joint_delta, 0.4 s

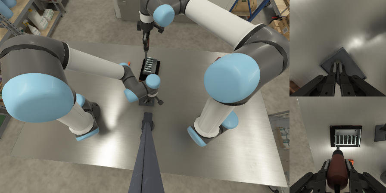R joints 35 19 80 99 90 -49, 493 54 266, 0 2 -100, -100 10 0, 37. L joints 56 12 130 141 90 109, 188 -5 29, 0 1 -100, -80 60 1, 4. Camera -104 6 838, 36 4 -93, 10 -100 0

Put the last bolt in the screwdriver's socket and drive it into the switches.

R498499506505500498490 L500500500500500500496
